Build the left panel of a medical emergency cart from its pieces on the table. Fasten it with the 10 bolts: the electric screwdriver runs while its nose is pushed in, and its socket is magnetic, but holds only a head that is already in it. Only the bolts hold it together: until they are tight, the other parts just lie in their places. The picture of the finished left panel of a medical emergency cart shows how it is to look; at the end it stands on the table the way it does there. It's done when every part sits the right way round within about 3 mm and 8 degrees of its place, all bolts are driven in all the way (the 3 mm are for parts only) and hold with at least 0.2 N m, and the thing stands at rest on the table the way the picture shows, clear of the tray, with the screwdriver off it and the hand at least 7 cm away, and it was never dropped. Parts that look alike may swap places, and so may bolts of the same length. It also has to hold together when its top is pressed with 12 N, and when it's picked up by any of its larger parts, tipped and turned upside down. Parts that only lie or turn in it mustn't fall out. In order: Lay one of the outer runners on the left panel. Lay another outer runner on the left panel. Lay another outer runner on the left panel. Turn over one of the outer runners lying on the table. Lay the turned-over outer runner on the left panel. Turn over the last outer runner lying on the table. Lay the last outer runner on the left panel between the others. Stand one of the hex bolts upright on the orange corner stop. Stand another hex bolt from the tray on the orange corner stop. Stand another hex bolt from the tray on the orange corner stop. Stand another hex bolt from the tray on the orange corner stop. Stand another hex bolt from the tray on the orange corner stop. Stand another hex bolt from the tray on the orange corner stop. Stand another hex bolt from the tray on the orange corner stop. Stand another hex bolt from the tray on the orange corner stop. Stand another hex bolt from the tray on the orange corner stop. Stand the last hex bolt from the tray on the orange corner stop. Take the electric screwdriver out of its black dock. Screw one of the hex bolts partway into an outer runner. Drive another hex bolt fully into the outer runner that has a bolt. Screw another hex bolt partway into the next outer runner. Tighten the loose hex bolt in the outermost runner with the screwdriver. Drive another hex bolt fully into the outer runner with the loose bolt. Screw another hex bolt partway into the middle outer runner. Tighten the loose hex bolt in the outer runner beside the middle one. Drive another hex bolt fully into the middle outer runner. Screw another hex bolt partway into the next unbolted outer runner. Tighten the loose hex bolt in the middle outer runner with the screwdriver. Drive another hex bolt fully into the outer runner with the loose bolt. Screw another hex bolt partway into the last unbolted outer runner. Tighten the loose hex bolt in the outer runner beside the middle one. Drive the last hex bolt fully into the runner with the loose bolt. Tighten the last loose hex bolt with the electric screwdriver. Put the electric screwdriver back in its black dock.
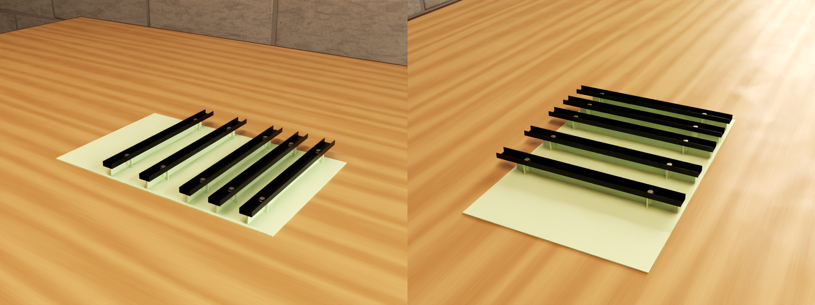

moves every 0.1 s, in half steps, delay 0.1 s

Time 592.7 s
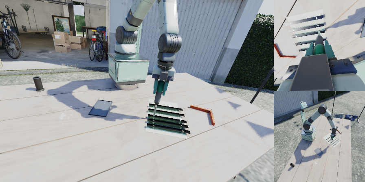C528 R534570379500600499401501513034e518447427

R501496503
R501494507
R501492507
hold
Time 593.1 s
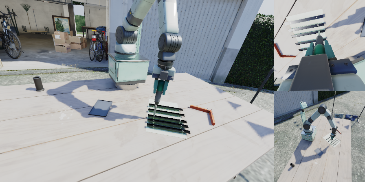C528 R534569380500600499401501513034e518446428

R502496501
hold
hold
hold
